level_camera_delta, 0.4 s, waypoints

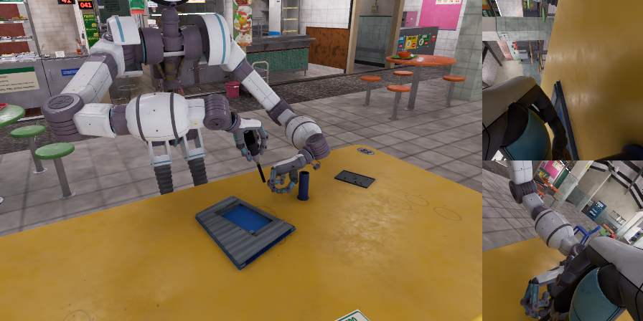R 35 462 1081, 24 96 13, 68 -26 68, 24, tips 21 30 153, 34 72 154, 8 77 153. L 130 652 1115, -28 55 -78, 94 0 -34, 0, tips 25 -50 133, 28 -66 135, 9 -56 80. Base. Camera 1458, -1 42 91, 100 3 0

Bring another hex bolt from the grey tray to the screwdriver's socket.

R537490479507467500485t504533489i497485494m499485493 L500500500500500500500t500498498i501503498m500500499 B500500500
